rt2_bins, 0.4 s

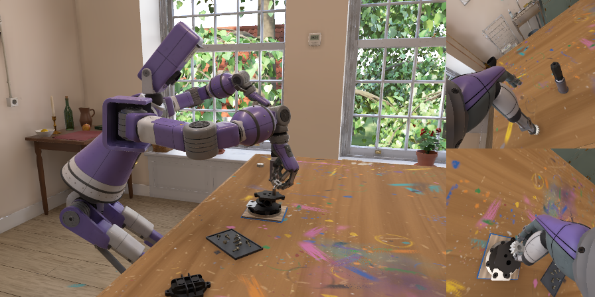R 565 -231 876, -38 22 -90, 70 -56 -44, 15, tips 15 31 124, 24 62 125, 6 62 125, -10 43 56. L 561 291 1004, 0 0 -100, -97 26 0, 96, tips 15 11 123, 24 -102 125, 6 -104 125, -10 -40 65. Base. Camera 396 -1368 1256, -1 97 -22, 100 1 -1

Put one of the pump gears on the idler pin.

0 127 128 121 131 125 130 253 128 128 128 128 128 128 128 128 128 128 128 128 128 128 128 128 128 128 0 128 128 128 128 128 128 128 128 128 128 128 128 128 128 128
